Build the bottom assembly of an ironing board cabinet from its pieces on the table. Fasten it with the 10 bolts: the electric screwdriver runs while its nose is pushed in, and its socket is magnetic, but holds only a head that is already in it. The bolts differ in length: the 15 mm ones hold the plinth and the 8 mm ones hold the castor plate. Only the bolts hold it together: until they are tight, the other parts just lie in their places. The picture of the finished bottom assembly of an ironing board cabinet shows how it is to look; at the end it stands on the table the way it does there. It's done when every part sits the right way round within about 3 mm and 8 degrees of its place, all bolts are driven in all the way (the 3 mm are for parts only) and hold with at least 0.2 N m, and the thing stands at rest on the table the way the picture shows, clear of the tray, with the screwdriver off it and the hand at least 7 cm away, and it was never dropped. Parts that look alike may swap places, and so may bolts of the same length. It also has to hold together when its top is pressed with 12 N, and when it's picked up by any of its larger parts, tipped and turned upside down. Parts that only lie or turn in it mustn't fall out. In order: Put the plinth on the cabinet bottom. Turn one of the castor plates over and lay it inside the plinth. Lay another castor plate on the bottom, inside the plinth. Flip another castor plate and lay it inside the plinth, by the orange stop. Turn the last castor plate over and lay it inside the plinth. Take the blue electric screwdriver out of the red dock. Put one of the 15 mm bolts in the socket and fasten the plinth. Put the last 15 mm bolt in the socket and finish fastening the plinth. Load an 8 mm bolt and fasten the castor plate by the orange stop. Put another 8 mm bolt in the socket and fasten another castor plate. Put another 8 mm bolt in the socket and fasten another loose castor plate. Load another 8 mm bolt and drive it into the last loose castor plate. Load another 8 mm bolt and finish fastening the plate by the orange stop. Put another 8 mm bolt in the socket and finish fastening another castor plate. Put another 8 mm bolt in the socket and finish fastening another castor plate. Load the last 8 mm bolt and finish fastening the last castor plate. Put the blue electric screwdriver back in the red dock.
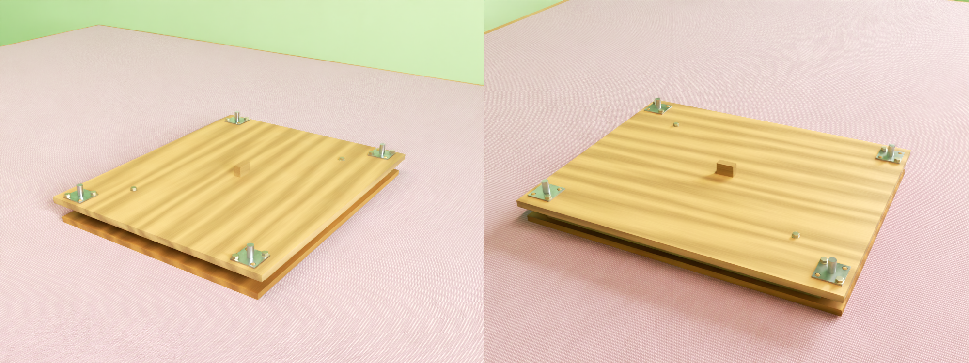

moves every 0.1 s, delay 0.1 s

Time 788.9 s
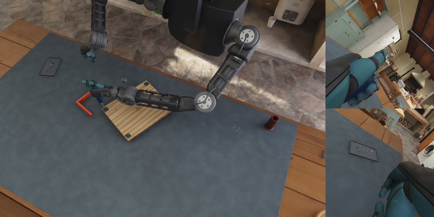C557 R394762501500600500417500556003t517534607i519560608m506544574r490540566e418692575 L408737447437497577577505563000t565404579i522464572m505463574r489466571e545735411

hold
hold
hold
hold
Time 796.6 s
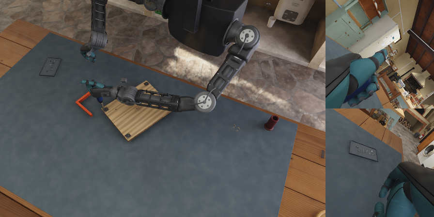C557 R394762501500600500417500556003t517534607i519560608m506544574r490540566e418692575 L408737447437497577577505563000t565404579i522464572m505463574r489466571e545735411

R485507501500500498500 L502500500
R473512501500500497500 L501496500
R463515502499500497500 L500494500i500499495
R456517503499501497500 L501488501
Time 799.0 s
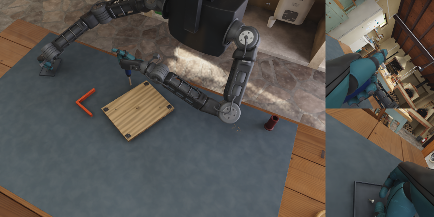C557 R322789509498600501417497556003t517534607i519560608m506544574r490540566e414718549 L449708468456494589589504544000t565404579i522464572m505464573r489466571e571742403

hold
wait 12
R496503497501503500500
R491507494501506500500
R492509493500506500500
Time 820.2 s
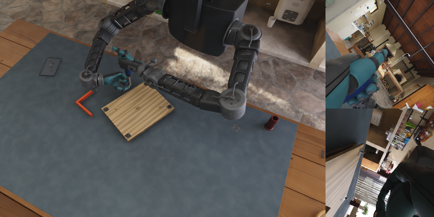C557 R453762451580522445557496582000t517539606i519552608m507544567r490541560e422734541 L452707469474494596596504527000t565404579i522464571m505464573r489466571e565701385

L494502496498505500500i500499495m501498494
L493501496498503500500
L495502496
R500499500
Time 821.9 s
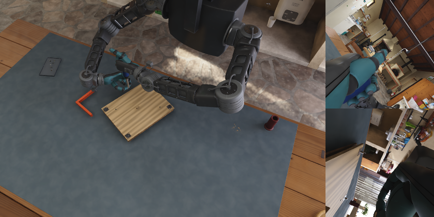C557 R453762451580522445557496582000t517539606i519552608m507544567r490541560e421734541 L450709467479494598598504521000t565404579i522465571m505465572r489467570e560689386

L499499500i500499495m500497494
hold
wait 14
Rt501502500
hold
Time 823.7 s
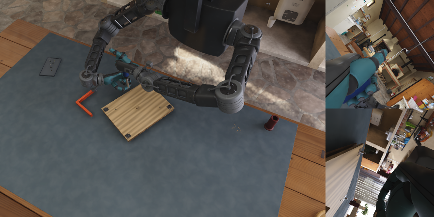C557 R453762451580522445557496582000t517539606i519552608m507544567r490541560e421734541 L449709467479494598598504521000t565404579i522465570m505465572r489468569e560690386

hold
hold
L500499500
hold
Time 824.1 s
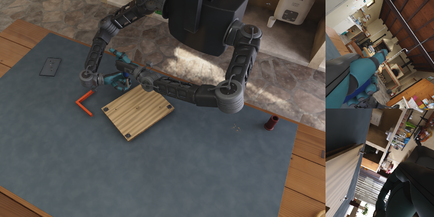C557 R453762451580522445557496582000t518539606i519552608m507544567r490541560e421734541 L449708467479494598598504521000t565404579i522465570m505465572r489468569e560690386

hold
hold
L499500500
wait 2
L500500501
hold
L500501500
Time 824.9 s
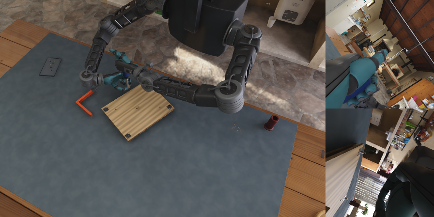C557 R453762451580522445557496582000t518539606i519552608m507544567r490541560e421734541 L449709467479494598598504521000t565404579i522465570m505465572r489468569e559690386

hold
hold
L500500500
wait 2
L500500499
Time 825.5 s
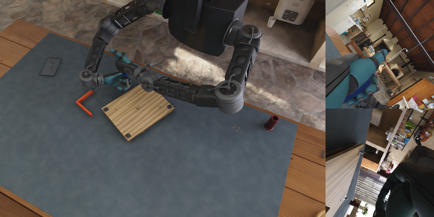C557 R453762451580522445557496582000t518539606i519552608m507544567r490541560e421734541 L449709467479494598598504521000t565404579i522465570m505465572r489468569e559690386

hold
L500501500
hold
hold
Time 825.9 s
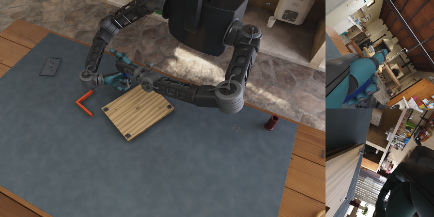C557 R453762451580522445557496582000t518539606i519552608m507544567r490541560e421734541 L449710467479494598598504521000t565404579i522465570m505465572r489468569e559690386

L500500501
hold
hold
L499500500
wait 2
L500500499
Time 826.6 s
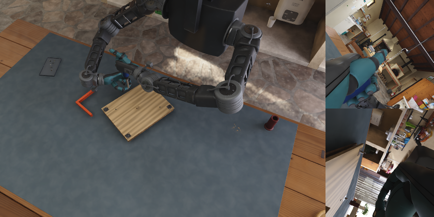C557 R453762451580522445557496582000t518539606i519552608m507544567r490541560e421734541 L449710467479495598598504521000t565404579i522465570m505465572r489468569e559690386

hold
hold
Rt499502499 L500499499
hold
L500500500
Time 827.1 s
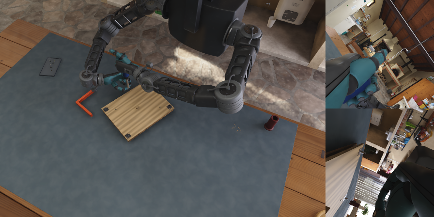C557 R453762451580522445557496582000t518539606i519552608m507544567r490541560e421734541 L449710467479494598598504521000t565404579i522465570m505465572r489468569e559690386

hold
hold
hold
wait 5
Le510535499
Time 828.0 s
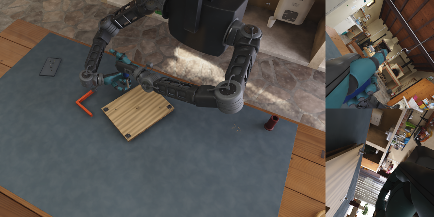C557 R453762451580522445557496582000t518539606i519552608m507544567r490541560e421734541 L449710467479494598598504521000t565404579i522465570m505465572r489468569e559690386

hold
Li500498495
hold
hold
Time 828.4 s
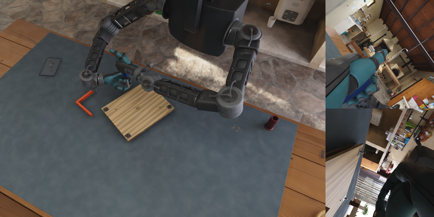C557 R454762452580522445557496582000t518539606i519552608m507544567r490541560e421734541 L449710467479494598598504521000t565404579i522465570m505465572r489468569e562699386

L500498500
L500497501
L500495500
L500494500
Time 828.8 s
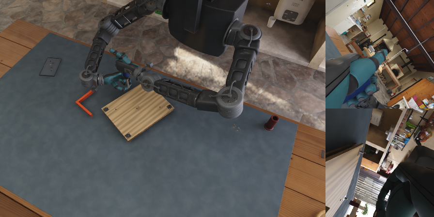C557 R454762451580522445557496582000t517540606i519552608m507544567r490541560e421734541 L449709467479494598598504521000t565404579i522465570m505465572r489468569e562699386

L500493499
Rt500501500 L501494500
Rt500501499i500498500 L504495502
L508497506
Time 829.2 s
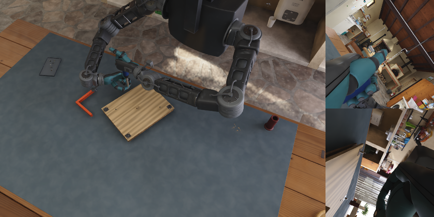C557 R453762451580522445557496582000t517540606i519551607m507544567r490541560e421734541 L450707467479494598598504521000t565404579i522465570m505465572r489468569e562698386

Rt500502499 L511499507
L510500506
L507500504
Rt501503499
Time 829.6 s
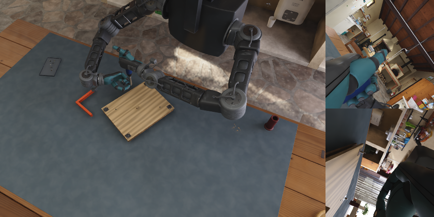C557 R454762452580522445557496582000t517540606i519550607m507544567r490541560e421734541 L454707469479494598598504521000t565404579i522465570m505465572r489468569e565701385

hold
Ri500498499 L499499500
hold
hold
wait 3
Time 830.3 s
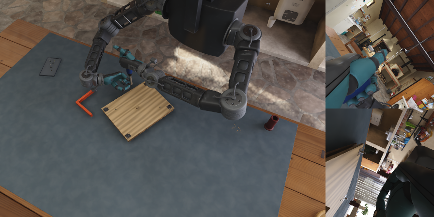C557 R453762451580522445557496582000t517540606i519550607m507544567r490541560e421734541 L454707470479494598598504521000t565404579i522465570m505465572r489468569e565701385

hold
hold
hold
hold
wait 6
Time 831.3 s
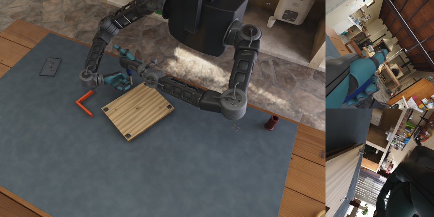C557 R453762451580522445557496582000t517540606i519550607m507544567r490541560e421734541 L454707470479494598598504521000t565404579i522465570m505465572r489468569e565701385

hold
hold
hold
hold
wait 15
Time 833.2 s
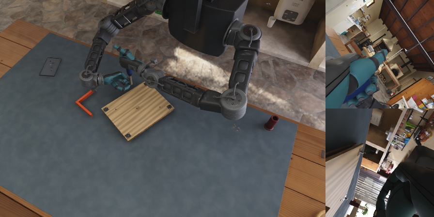C557 R453762451580522445557496582000t517540606i519550607m507544567r490541560e421734541 L454707470479494598598504521000t565404579i522465570m505465572r489468569e565701385

hold
hold
hold
hold
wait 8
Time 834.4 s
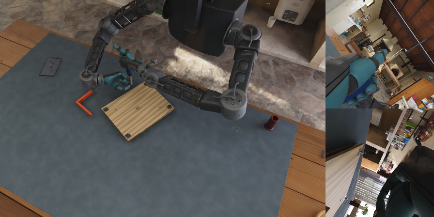C557 R453762451580522445557496582000t517540606i519550607m507544567r490541560e421734541 L454707470479494598598504521000t565404579i522465570m505465572r489468569e565701385

hold
hold
hold
hold
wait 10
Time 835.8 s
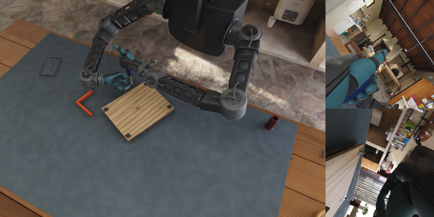C557 R453762451580522445557496582000t517540606i519550607m507544567r490541560e421734541 L454707470479494598598504521000t565404579i522465570m505465572r489468569e565701385

hold
hold
hold
hold
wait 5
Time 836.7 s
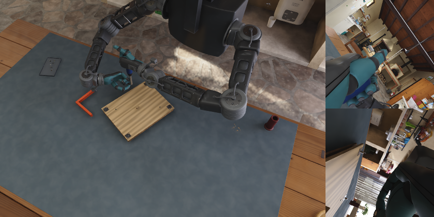C557 R453762451580522445557496582000t517540606i519550607m507544567r490541560e421734541 L454707470479494598598504521000t565404579i522465570m505465572r489468569e565701385

hold
hold
hold
hold
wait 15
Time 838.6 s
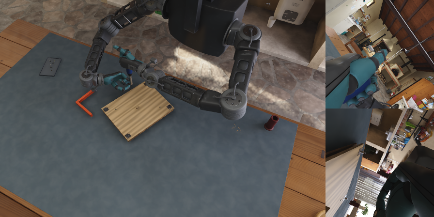C557 R453762451580522445557496582000t517540606i519550607m507544567r490541560e421734541 L454707470479494598598504521000t565404579i522465570m505465572r489468569e565701385

hold
hold
hold
hold
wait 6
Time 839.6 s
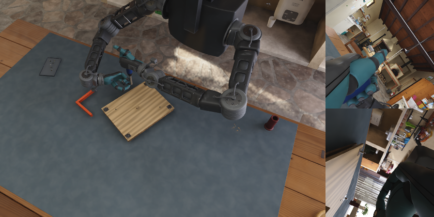C557 R453762451580522445557496582000t517540606i519550607m507544567r490541560e421734541 L454707470479494598598504521000t565404579i522465570m505465572r489468569e565701385

hold
hold
hold
hold
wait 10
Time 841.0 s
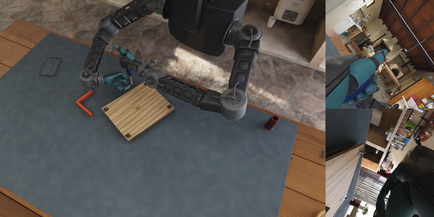C557 R453762451580522445557496582000t517540606i519550607m507544567r490541560e421734541 L454707470479494598598504521000t565404579i522465570m505465572r489468569e565701385

hold
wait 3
R498500501502501500500 L501501501
R493500507509506501500 L503506508498498500500
R488500513517510502500 L505512516498496499500
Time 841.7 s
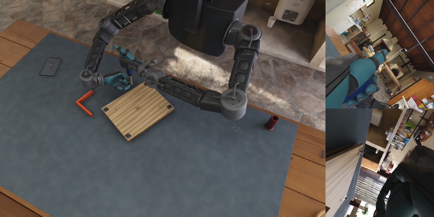C557 R453762452580522444558495581000t517540606i519550607m507544567r490541560e421734541 L454707470479494598598504521000t565404579i522465570m505465572r489468569e565701385

R485500518522513502500 L508519526498495499500
R485500518523514502500 L511522531499495500500
R485500516521514502500t500502499i500499499m500500501r500500501 L514523532499494500500
R485499515520514501500t500500499i500502500m500500502r500499503 L516522530500493500500e521575545
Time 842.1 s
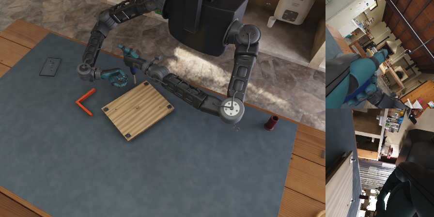C557 R447763457569541440571476566000t517540606i519550607m507544567r490541560e419728551 L457714479473496596596504527000t565404579i522465570m505465572r489468569e569724391

R485499515519514501500t500497500i499506500r500499505 L516522528500492501500e523563548
R483500517521516501500i499506501m500500502r500499505 L514522524500492501500
R481500519523518501500t500497501m500500502 L512523518500493500500
R479501521524520500500m500500502 L508520511500495500500
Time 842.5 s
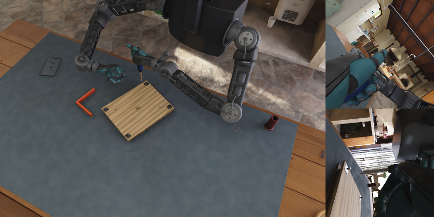C557 R441763464556559442583462541000t517538606i519555608m507543569r490540565e417718560 L463723490463496593593505538000t565404579i522465570m505465572r489468569e578751410

R479501520524521500500t500498500i500501500m500500502 L503515505500498500500
R479501519523522499500i500501500m500500502 L499509501
R479500519523523499500i500501500m500500502
R479501521522524499500i500501500m500500502 L500500500
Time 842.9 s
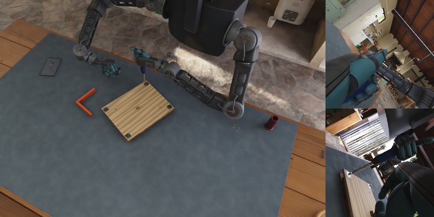C557 R432764473540578452589454499000t517536606i518557608m507543572r490540566e417705570 L465730493459495591591504542000t565404579i522465570m505465572r489468569e584757418

R479501523521525499500t500499500i500501500
R479501524520525499500
R480501524519526499500t500499500i499501500
R480500525517527499500t500499500
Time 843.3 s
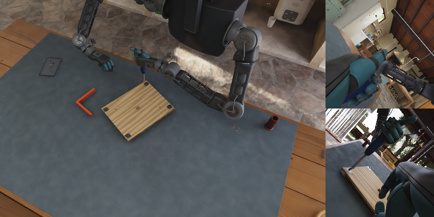C557 R422765483527590467580460455001t517535606i518559608m507543574r490540566e419688577 L465730493459495591591504541000t565404579i522465570m505465572r489468569e584757418

R479501526516528499500t500499500
R479500527515528499500
R480499526514529499500i500501499
R480498526513529499500
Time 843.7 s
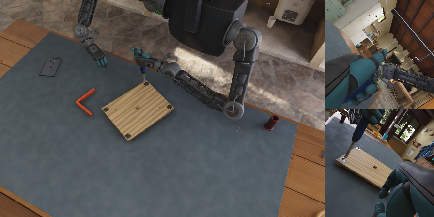C557 R414766494518596481553474420002t517535606i518559608m507543574r490540566e424670580 L465730493459495591591504541000t565404579i522465570m505465572r489468569e584757418

R480498526512530499500
R480498528510530500500e518473506
R480497529509531501500
R481497529508531501500
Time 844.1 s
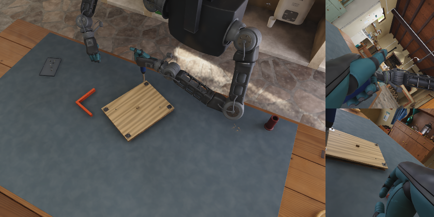C557 R405765506514599491514489402002t517534606i518560607m507543574r490540566e431657582 L465730493459495591591504541000t565404579i522465570m505465572r489468569e584757418

R481497529507532501500
R482497529505532501500
R483497531505532502500
R485497532504531502500
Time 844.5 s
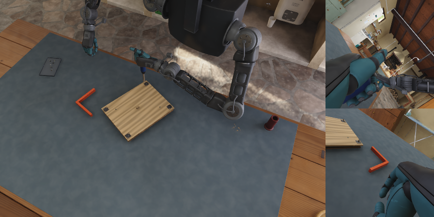C557 R397764518510599496468499405002t517534606i518560607m507543574r490540566e438648584 L465730493459495591591504541000t565404579i522465570m505465572r489468569e584757418

R485497532504531503500
R486496531503531504500
R488495529503530504500
R491496522502524503500
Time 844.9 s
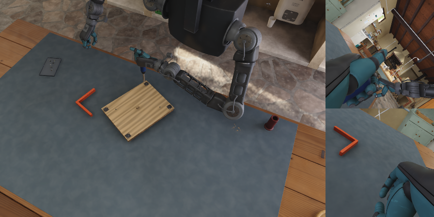C557 R391763531505600498430502429002t517534606i518560607m507543574r490540566e446644587 L465730493459495591591504541000t565404579i522465570m505465572r489468569e584757418

R493498515502517503500
R496499507501508502500
hold
R499500501500500500500
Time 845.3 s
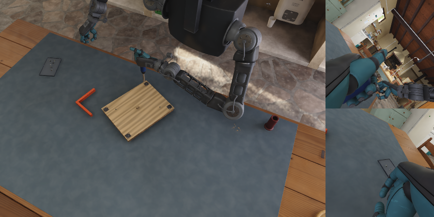C557 R388762538501600499414500450002t517534606i518560607m507543574r490540566e450644590 L465730493459495591591504541000t565404579i522465570m505465572r489468569e584757418

hold
R500500500
hold
hold
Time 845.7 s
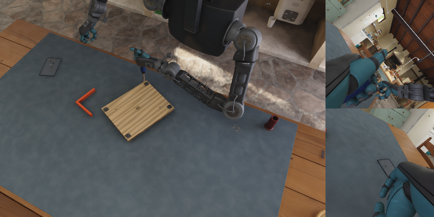C557 R388762538501600499414500450002t517534606i518560607m507543574r490540566e450644590 L465730493459495591591504541000t565404579i522465570m505465572r489468569e584757418

hold
Le497495492
Le494491486
Le494489485
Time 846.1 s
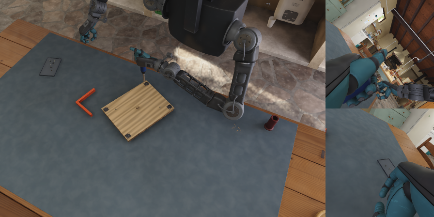C557 R388762539501600500414500450002t517534606i518560607m507543574r490540566e450643590 L465730493459495591591504541000t565404579i522465570m505465572r489468569e583757417

Le494489486
Le494488486
Le493488486
Le493488486
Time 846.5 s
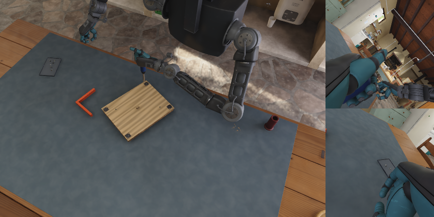C557 R388762538501600499414500450002t517534606i518560607m507543574r490540566e450643590 L465730493459495591591504541000t565404579i522465570m505465572r489468569e581753412

Le493487486
Le492486486
Le492485486
Le491484486
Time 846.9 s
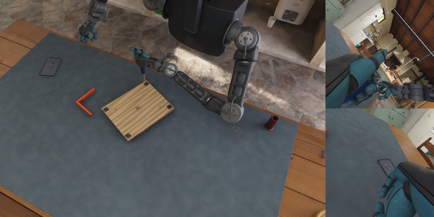C557 R388762538501600499414500450002t517534606i518560607m507543574r490540566e450643590 L465730493459495591591505541000t565404579i522465570m505465572r489468569e578747406

Le493487489
hold
hold
hold
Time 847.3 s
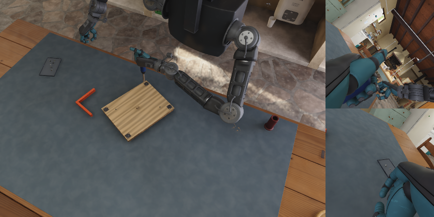C557 R388762538501600499414500450002t517534606i518560607m507543574r490540566e450643590 L465730493459495591591504542000t565404579i522465570m505465572r489468569e576744404

hold
hold
hold
hold
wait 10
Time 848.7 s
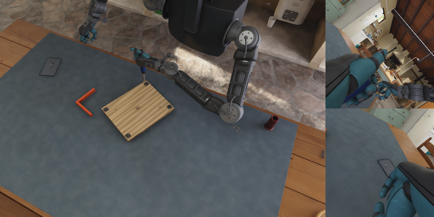C557 R388762538501600499414500450002t517534606i518560607m507543574r490540566e450643590 L465730493459495591591504541000t565404579i522465570m505465572r489468569e576744404

hold
hold
hold
hold
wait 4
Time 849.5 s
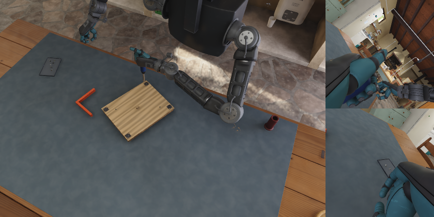C557 R388762538501600499414500450002t517534606i518560607m507543574r490540566e450643590 L465730493459495591591504541000t565404579i522465570m505465572r489468569e576744404

hold
hold
hold
hold
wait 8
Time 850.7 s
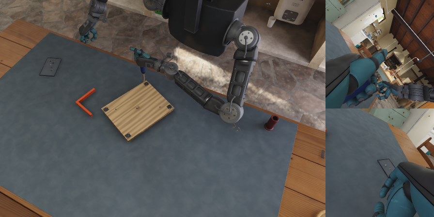C557 R388762538501600499414500450002t517534606i518560607m507543574r490540566e450643590 L465730493459495591591504541000t565404579i522465570m505465572r489468569e576744404

hold
hold
hold
hold
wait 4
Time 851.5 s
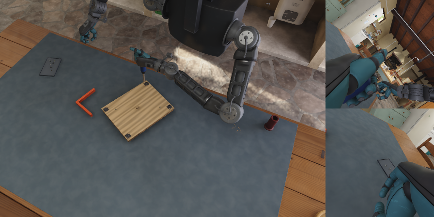C557 R388762538501600499414500450002t517534606i518560607m507543574r490540566e450643590 L465730493459495591591504541000t565404579i522465570m505465572r489468569e576744404

hold
hold
hold
hold
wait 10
